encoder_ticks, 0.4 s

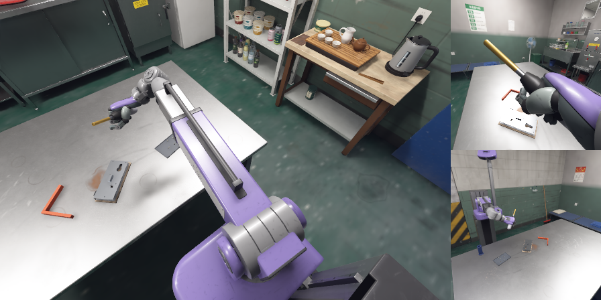R joints 6 91 114 57 -88 -44, 639 123 307, -35 51 -79, 66 73 17, 0, tips 36 65 103, 19 31 73, 6 29 74, -8 26 69, -20 27 70. Torso joints 685. Base. Head -38 55. Camera 14 127 894, 45 -35 -82, -61 -79 0
2118,3085,114,2702,1045,1547,0,36,65,103,19,31,73,6,29,74,-8,26,69,-20,27,70,685,0,0,2048,1617,2674

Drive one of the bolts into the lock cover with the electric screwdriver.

2103,3107,134,2485,1047,1623,0,34,70,100,20,30,59,5,28,73,-8,29,54,-18,27,47,685,0,0,2048,1617,2674
